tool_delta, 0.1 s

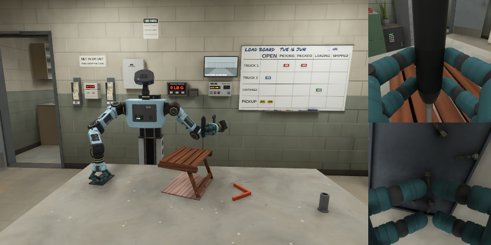R -525 618 1287, 1 100 0, 99 -1 10, 4, tips 19 -10 109, 19 10 109, -19 10 109, -19 -10 109. L 129 304 1385, -67 1 -75, -75 0 67, 21, tips 19 19 130, 19 -18 130, -19 -18 130, -19 19 130. Base. Camera 625, 0 18 98, 100 0 0

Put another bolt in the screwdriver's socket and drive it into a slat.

R500500500500500500499t500500500i500500500m500500500r500499500 L499500500500500500485t500478491i499535478m500536478r500465481 B500500500
